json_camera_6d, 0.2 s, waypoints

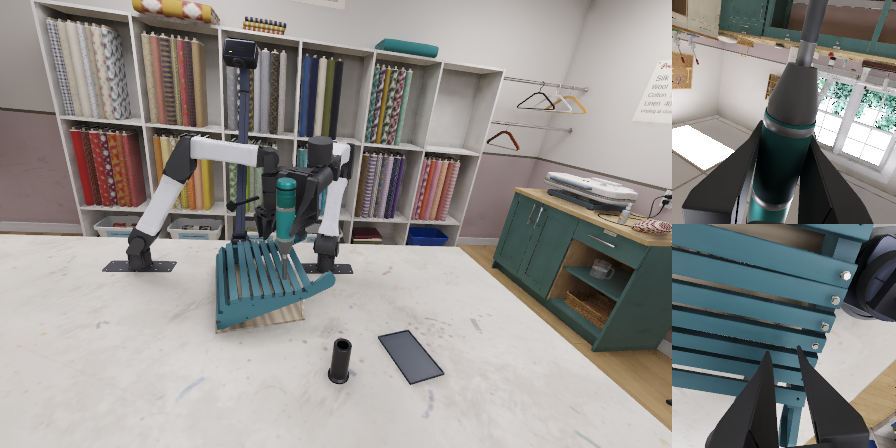R -237 37 978, -2 92 38, -69 -29 66, 24. L -105 11 610, -36 49 -80, 93 24 -28, 37. Camera 556, 11 -92 -37
{"right": {"position": [-0.237, 0.037, 0.978], "rotation": [-0.722, 0.253, -0.643, -0.691, -0.290, 0.662], "gripper": 0.024}, "left": {"position": [-0.105, 0.011, 0.610], "rotation": [-0.059, 0.840, 0.540, 0.930, 0.243, -0.276], "gripper": 0.037}}

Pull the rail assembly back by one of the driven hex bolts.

{"right": {"position": [-0.239, 0.035, 0.982], "rotation": [-0.808, 0.217, -0.548, -0.589, -0.317, 0.743], "gripper": 0.024}, "left": {"position": [-0.105, 0.011, 0.610], "rotation": [-0.059, 0.840, 0.539, 0.930, 0.243, -0.276], "gripper": 0.027}}
